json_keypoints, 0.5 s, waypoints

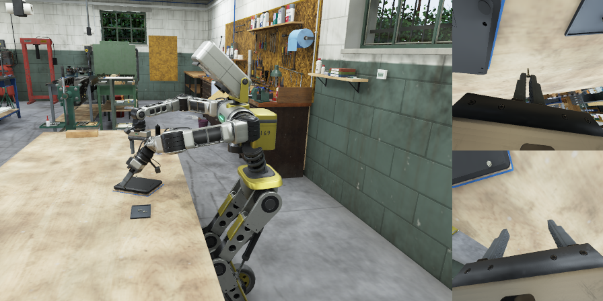R 490 -309 873, 0 -1 -100, 88 -48 0, 80. L 549 40 836, 61 13 -78, 15 95 27, 8. Base. Camera 400 1490 1395, -20 -94 -28, -98 20 2
{"right": {"points": [490.2, -308.0, 992.8, 445.7, -285.5, 872.7, 533.6, -332.9, 872.8]}, "left": {"points": [474.9, 25.1, 929.2, 550.8, 53.7, 839.6, 546.6, 27.1, 832.0]}, "base": [0.0, 0.0, 0.000]}

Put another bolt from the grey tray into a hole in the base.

{"right": {"points": [490.1, -308.0, 992.6, 445.5, -285.5, 872.6, 533.4, -333.0, 872.6]}, "left": {"points": [456.0, -31.1, 879.4, 564.6, -42.3, 828.7, 558.3, -60.8, 823.4]}, "base": [-0.1, -0.1, 0.000]}
